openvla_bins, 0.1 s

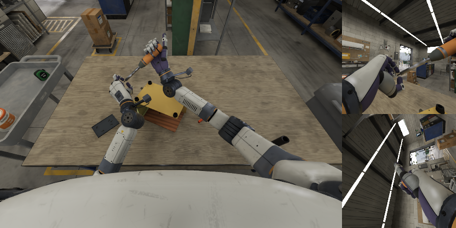R -85 -302 489, -46 -49 -74, -16 -78 61, 0, tips 66 95 79, 22 43 80, 5 39 76, -11 36 73, -29 47 76. L -221 -159 600, -6 -59 81, 67 58 47, 5, tips 17 -32 106, 18 -62 108, 7 -43 74, -10 -40 66, -21 -39 59. Base. Head 0 58. Camera 719, 0 -53 -85

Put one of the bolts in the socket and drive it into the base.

131 125 126 128 129 127 0 128 128 128 128 128 128 128 128 128 128 128 128 128 128 128 123 132 130 126 127 130 14 128 128 128 128 128 128 128 128 128 128 128 128 128 128 128 128 128 128 128 128
